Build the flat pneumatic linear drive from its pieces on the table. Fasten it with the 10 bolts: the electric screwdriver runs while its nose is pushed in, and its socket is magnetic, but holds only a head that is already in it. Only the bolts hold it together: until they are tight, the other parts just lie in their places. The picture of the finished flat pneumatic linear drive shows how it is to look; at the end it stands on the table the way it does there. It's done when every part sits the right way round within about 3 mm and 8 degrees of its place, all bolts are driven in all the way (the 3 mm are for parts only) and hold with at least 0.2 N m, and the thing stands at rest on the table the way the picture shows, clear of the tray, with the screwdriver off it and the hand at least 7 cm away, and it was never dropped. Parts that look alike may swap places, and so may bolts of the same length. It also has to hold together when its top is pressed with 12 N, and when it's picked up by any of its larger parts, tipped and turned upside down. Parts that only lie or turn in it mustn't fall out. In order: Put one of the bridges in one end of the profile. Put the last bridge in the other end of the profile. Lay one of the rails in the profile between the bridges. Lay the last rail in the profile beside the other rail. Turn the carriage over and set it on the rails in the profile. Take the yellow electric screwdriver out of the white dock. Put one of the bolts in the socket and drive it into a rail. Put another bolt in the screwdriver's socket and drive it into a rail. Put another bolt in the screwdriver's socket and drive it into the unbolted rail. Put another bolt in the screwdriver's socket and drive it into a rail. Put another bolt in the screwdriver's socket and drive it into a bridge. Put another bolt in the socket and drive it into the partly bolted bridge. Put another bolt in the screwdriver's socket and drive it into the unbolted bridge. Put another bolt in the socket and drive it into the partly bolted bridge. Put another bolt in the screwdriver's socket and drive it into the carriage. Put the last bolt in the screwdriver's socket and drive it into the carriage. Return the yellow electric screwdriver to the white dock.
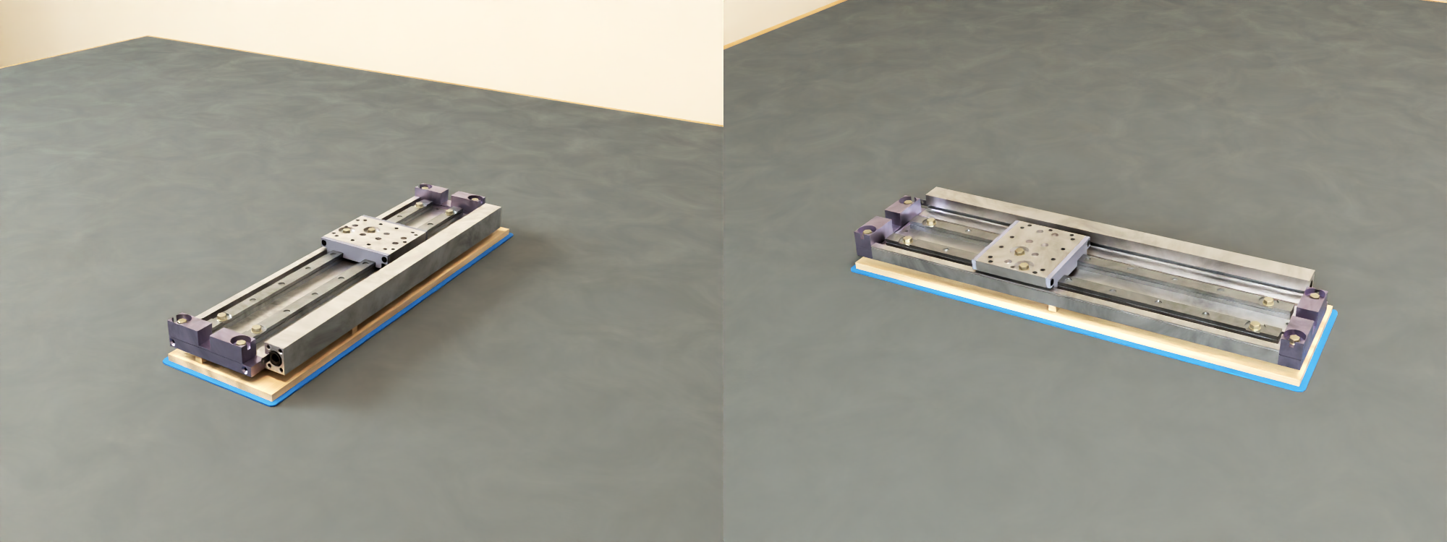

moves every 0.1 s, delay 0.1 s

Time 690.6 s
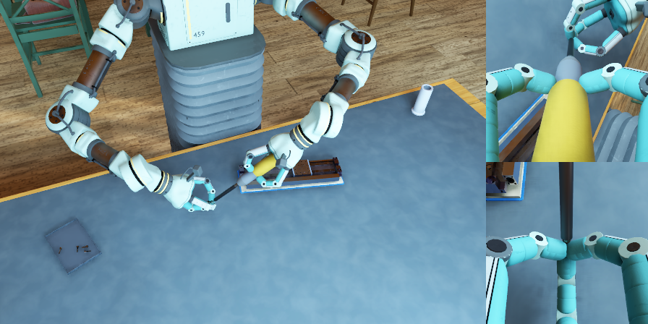C547 R479734433576564508478538410000t500492633i506503633m494503634e380691473 L507706436430570489430429492025t500521631i517490632m483489631e577658507

R500497502500501509500 L500498502501499500500t501487491i480512482
R500496502499501512500 L500497502506495501500t501487491m515509488
R500495501499501513500 L500497502512490502500t501487491
R500495501500502514500 L500497502518484502500t501487491i479513482
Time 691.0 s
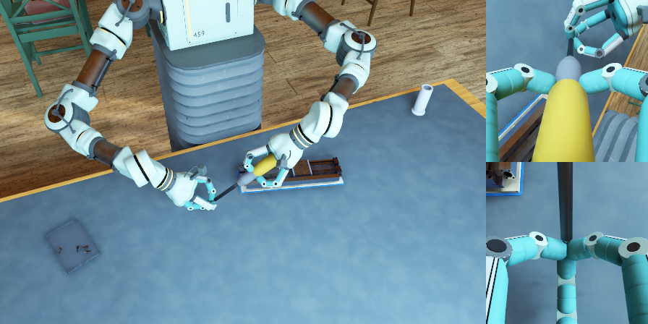C547 R479734433569572507473535411000t500492633i506504633m494503634e381688471 L507706436430570489431429487025t500521631i517490632m483489631e577658507

R499495501500502513500i493496495m508496494 L499498502522480502500t501487491
R500496502500501509500t500505496i492496494 L499498503524478502500t501487491
Rt500506496i492495494m509495493 L499498503525477503500t501487491
R501497502i491495493m510495492 L500498503526476503500t501487491
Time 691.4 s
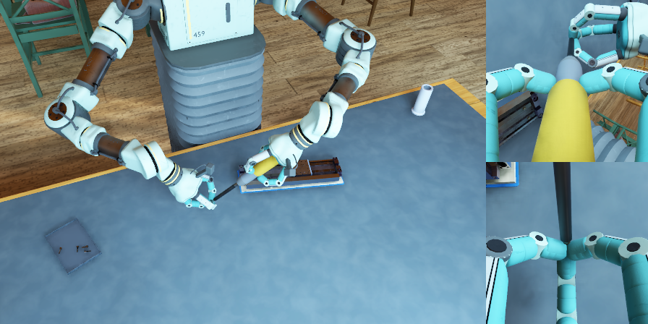C547 R478733433558581506466531411000t500492633i506504633m494503634e383683466 L507706436430571491441436452025t500521631i517490632m483489631e577656506

R501497500t500507495i490494492m511494491 L499499502526476502500t501487491
R501497501 L499498502526476502500t501487491
Rt500508494i489494491m512494490 L499498502526476502500t501487491
R501497502t500507495i490494492m511495492 L500498502527476503500t501487491
